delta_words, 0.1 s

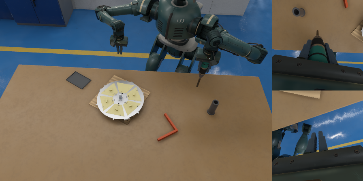R -110 1032 1113, 0 100 -1, -99 0 15, 8. L 360 875 811, 0 100 0, -97 0 24, 36. Base. Camera 1173, 0 80 61, 100 0 0

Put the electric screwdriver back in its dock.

R right 0 open 1 L up 1 close 13 B487523500
